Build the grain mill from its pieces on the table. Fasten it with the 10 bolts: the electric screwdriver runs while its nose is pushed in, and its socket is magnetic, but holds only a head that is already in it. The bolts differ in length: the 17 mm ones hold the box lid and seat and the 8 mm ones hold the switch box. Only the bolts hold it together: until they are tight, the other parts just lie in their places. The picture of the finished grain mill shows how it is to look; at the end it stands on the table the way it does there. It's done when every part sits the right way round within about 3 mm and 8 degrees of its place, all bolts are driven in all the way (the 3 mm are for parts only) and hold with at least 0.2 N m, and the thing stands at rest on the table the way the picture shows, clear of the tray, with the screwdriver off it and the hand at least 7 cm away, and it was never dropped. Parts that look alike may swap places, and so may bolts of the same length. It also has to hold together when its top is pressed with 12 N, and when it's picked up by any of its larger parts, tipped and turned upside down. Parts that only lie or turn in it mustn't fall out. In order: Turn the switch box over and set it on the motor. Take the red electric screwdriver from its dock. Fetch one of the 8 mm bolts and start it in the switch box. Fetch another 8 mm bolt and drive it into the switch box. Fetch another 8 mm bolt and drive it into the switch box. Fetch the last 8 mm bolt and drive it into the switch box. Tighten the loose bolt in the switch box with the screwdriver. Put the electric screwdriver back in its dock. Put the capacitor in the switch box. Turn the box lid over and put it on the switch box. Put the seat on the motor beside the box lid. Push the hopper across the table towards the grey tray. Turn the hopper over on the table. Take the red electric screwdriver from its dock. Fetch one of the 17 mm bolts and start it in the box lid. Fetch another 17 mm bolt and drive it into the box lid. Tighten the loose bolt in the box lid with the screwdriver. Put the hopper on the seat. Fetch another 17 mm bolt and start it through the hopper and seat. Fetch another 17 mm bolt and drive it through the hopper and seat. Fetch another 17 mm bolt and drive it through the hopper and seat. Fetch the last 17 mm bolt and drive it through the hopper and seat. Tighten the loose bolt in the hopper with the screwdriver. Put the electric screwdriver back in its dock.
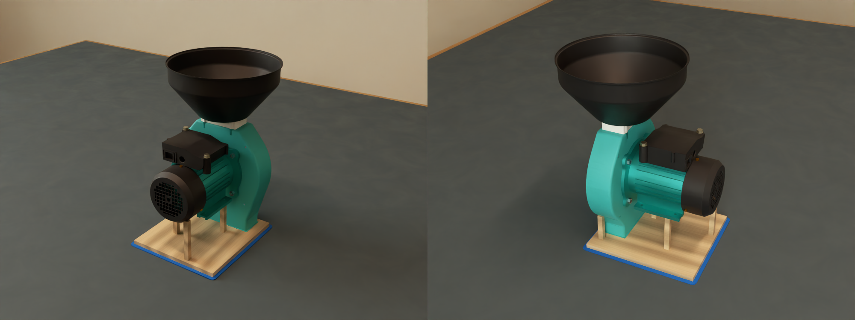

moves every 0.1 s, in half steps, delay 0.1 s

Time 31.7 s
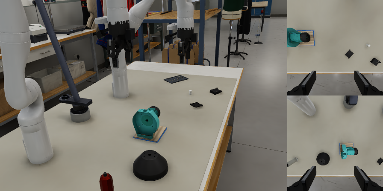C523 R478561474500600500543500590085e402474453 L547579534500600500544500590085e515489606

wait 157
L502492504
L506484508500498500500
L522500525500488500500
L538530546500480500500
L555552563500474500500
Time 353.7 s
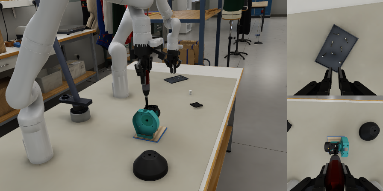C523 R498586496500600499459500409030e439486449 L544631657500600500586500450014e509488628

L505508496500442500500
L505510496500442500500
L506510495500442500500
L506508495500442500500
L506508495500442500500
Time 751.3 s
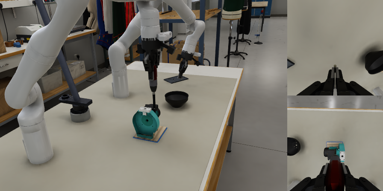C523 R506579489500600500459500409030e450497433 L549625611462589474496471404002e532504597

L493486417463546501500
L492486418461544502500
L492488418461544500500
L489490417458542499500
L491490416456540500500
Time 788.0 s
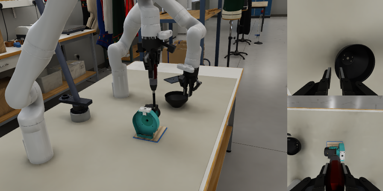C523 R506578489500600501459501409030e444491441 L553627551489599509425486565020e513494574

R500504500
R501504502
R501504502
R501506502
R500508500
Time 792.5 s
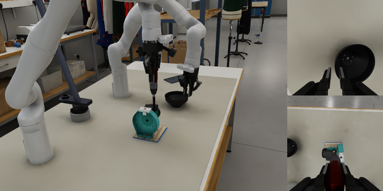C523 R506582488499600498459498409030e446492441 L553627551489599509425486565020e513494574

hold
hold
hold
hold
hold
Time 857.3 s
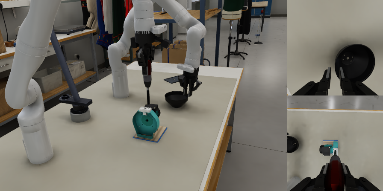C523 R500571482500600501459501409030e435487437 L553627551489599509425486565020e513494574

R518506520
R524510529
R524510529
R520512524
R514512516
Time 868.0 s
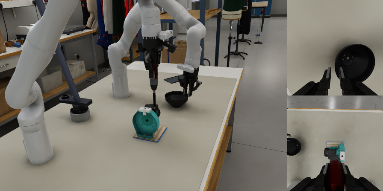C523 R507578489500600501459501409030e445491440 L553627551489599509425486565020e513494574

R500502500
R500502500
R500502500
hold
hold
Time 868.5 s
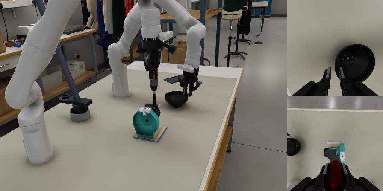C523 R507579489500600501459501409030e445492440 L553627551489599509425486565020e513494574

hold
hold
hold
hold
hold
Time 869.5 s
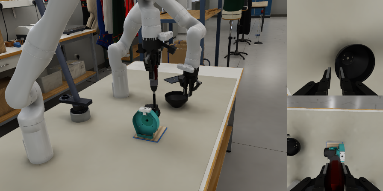C523 R507579489500600500459500409030e445492440 L553627551489599509425486565020e513494574

hold
hold
R500500500
R500502500
R501504502
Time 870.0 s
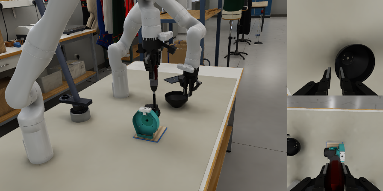C523 R507579489500600500459500409030e445492440 L553627551489599509425486565020e513494574

R501506502
R501508502
R500510500
hold
R502510499
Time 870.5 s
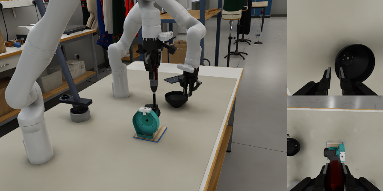C523 R507579489500600500459500409030e445492441 L553627551489599509425486565020e513494574

hold
hold
hold
hold
hold
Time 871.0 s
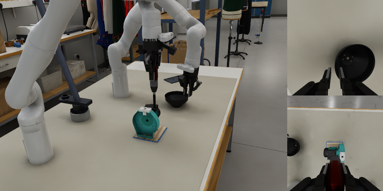C523 R507580489499600500459500409030e446492441 L553627551489599509425486565020e513494574

hold
hold
hold
hold
hold
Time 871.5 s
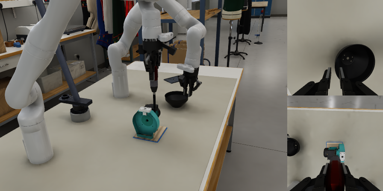C523 R507580489500600500459500409030e446492441 L553627551489599509425486565020e513494574

hold
hold
hold
hold
hold
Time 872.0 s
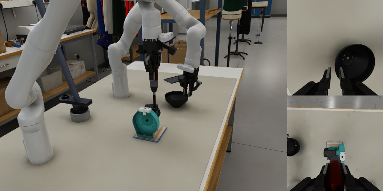C523 R507580489500600500459500409030e446492441 L553627551489599509425486565020e513494574

R500508500
R500510500
R501512502
hold
R501512502
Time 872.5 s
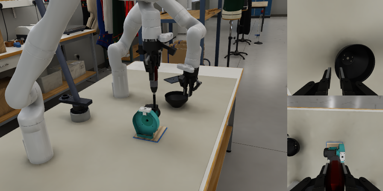C523 R507580489500600500459500409030e446492441 L553627551489599509425486565020e513494574

R500512500
R500514500
hold
hold
hold
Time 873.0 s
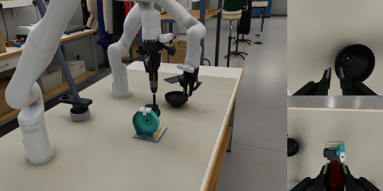C523 R507581489500600500459499409030e446492441 L553627551489599509425486565020e513494574

hold
hold
hold
hold
hold
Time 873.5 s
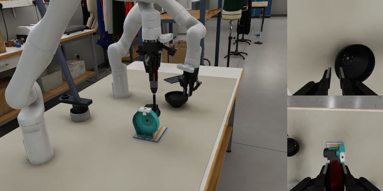C523 R507581489500600500459500409030e446492441 L553627551489599509425486565020e513494574

hold
hold
hold
hold
hold
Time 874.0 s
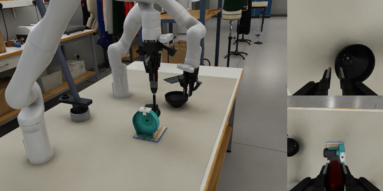C523 R507581489500600500459500409030e446492441 L553627551489599509425486565020e513494574

hold
hold
hold
hold
hold
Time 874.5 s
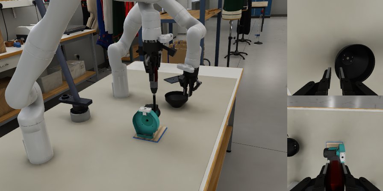C523 R507581489500600500459500409030e446492441 L553627551489599509425486565020e513494574

hold
hold
hold
hold
hold
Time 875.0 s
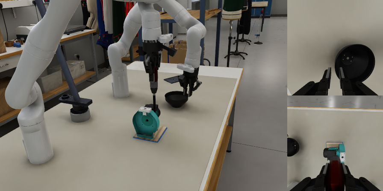C523 R507581489500600500460499409030e446492441 L553627551489599509425486565020e513494574

hold
hold
hold
hold
hold
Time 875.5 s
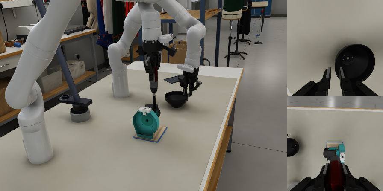C523 R507581489500600500459500409030e446492441 L553627551489599509425486565020e513494574

hold
hold
hold
hold
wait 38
R500500500
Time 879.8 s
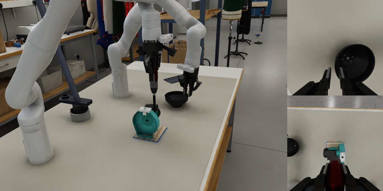C523 R507581489500600500459500409030e446492441 L553627551489599509425486565020e513494574

R500490500
R497482503
R495474509
R485474524
R476490535
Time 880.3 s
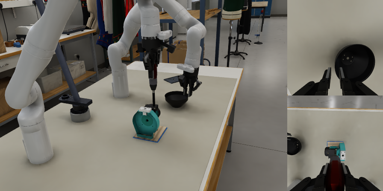C523 R506577491500600501459501409030e445491441 L553627551489599509425486565020e513494574

R470498544
R471498548e497496519
R475500542
R480506533
R489512518
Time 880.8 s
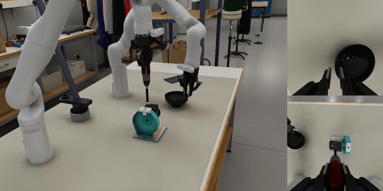C523 R498577502500600500459500409030e443489447 L553627551489599509425486565020e513494574

R494516507
R498514501
hold
hold
hold
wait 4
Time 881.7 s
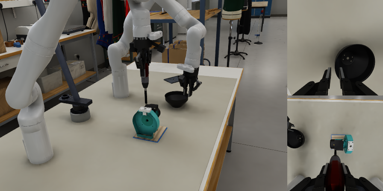C523 R498580504500600501459501409030e444490447 L553627551489599509425486565020e513494574

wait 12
R500500500
R501502497
R501502497
R502502499
R500502500
hold
R500500500
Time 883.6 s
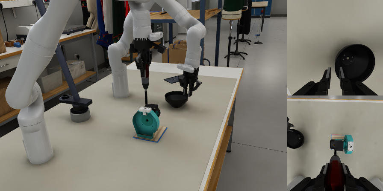C523 R498581503500600501459501409030e444490447 L553627551489599509425486565020e513494574

hold
hold
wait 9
R498498501
R498496501
hold
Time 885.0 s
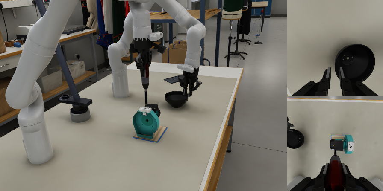C523 R498581503500600501459501409030e444490447 L553627551489599509425486565020e513494574

R501494502
hold
hold
R500500500
R500502500
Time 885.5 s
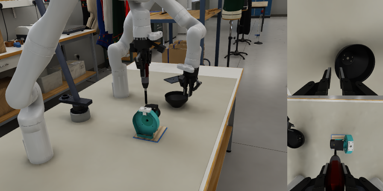C523 R498580504500600501459501409030e444490447 L553627551489599509425486565020e513494574

hold
R500502500
R498502501
hold
hold
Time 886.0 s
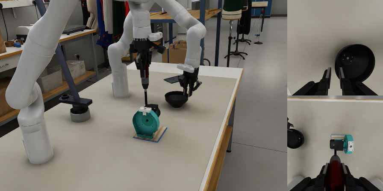C523 R498582504500600500459500409030e444490447 L553627551489599509425486565020e513494574

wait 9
R500498500
R500500500
R500502500
R500504500
R500506500
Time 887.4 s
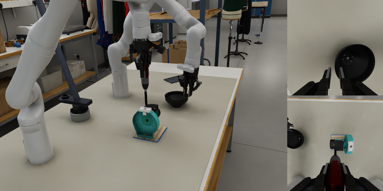C523 R498582504500600500459500409030e444490447 L553627551489599509425486565020e513494574

R500508500
R500510500
R500510500
R502510499
R502510499
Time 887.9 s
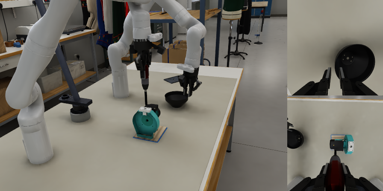C523 R498582504500600500460500409030e444490447 L553627551489599509425486565020e513494574

hold
hold
hold
hold
hold
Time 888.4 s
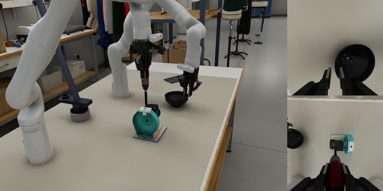C523 R498582504500600500459500409030e444490447 L553627551489599509425486565020e513494574

hold
hold
hold
hold
hold
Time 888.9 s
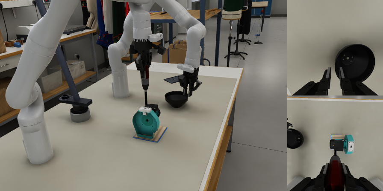C523 R498582504500600500459500409030e444490447 L553627551489599509425486565020e513494574

hold
hold
hold
hold
hold
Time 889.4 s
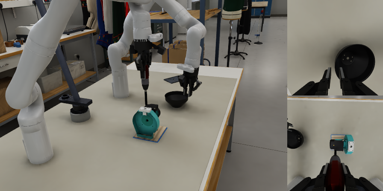C523 R498582504500600500459500409030e444490447 L553627551489599509425486565020e513494574

hold
hold
hold
hold
hold
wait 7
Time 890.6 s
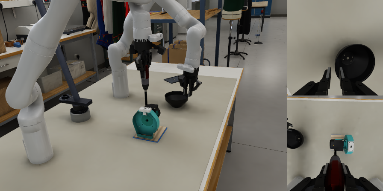C523 R498582504500600500459500409030e444490447 L553627551489599509425486565020e513494574

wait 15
R500508500
R500498500
R500486500
R498468496
R496448491
R484450464e463482477
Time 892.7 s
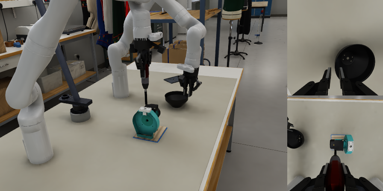C523 R498580503500600501459500409030e443489447 L553627551489599509425486565020e513494574

R467472432
R458482412
R454482409
R455484406e417474467
R455484406
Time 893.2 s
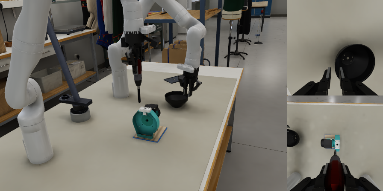C523 R489571487501600501459501409030e426482439 L553627551489599509425486565020e513494574

R456486403
R456486402
R456488402e419484506
R456488403
R457488405
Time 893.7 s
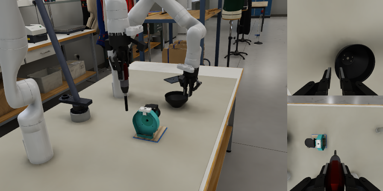C523 R478568461501600501459501409030e403476437 L553627551489599509425486565020e513494574

R458486407
R460486417
R464488431
R472490449
R482492464
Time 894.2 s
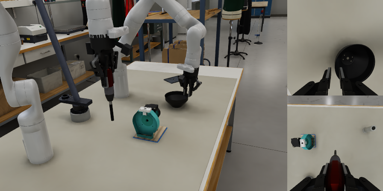C523 R467565439500600501459501409030e389474446 L553627551489599509425486565020e513494574

R492494482
R497496493
hold
hold
hold
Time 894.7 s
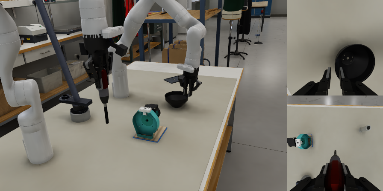C523 R465564434500600501459501409030e388473449 L553627551489599509425486565020e513494574

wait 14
L500498500
L499490498
L499480498500504500500
L492480493500516500500
L486488489500530500500
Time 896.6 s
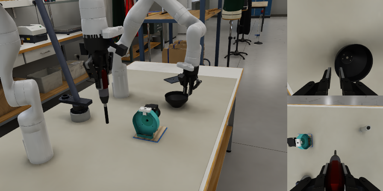C523 R465564434500600501459501409030e388473449 L553624550490599509427486567020e512493574

L483500486500534500500
L486508489500530500500
L490516493500520500500
L497518497
L498514501500502500500
